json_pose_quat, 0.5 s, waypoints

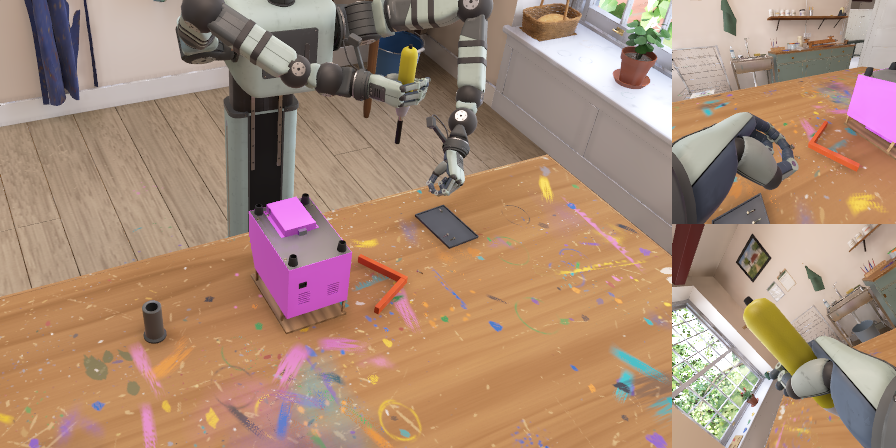R 553 148 483, 1 100 5, 100 -2 1, 0, tips 12 46 97, 18 39 104, 4 34 101, -10 35 100. L 526 227 161, 7 -70 -71, -100 -7 -3, 0, tips 15 -35 90, 16 -45 91, 6 -38 52, -8 -36 47. Base. Camera 1753 -579 1218, -71 32 -63, 37 93 7
{"right": {"position": [0.553, 0.148, 0.483], "rotation": [0.505, -0.488, -0.488, -0.519], "gripper": 0.000, "thumb": [0.012, 0.046, 0.097], "index": [0.018, 0.039, 0.104], "middle": [0.004, 0.034, 0.101], "ring": [-0.010, 0.035, 0.100]}, "left": {"position": [0.526, 0.227, 0.161], "rotation": [0.251, 0.672, -0.633, 0.290], "gripper": 0.000, "thumb": [0.015, -0.035, 0.090], "index": [0.016, -0.045, 0.091], "middle": [0.006, -0.038, 0.052], "ring": [-0.008, -0.036, 0.047]}, "base": [0.000, 0.000, 0.000]}

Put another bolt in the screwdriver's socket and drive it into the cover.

{"right": {"position": [0.552, 0.147, 0.483], "rotation": [0.503, -0.489, -0.489, -0.518], "thumb": [0.017, 0.064, 0.086], "index": [0.016, 0.022, 0.094], "middle": [0.005, 0.032, 0.100], "ring": [-0.009, 0.034, 0.100]}, "left": {"position": [0.538, 0.212, 0.176], "rotation": [0.311, 0.653, -0.590, 0.358], "thumb": [0.015, -0.039, 0.087], "index": [0.017, -0.040, 0.089], "ring": [-0.008, -0.035, 0.048]}}
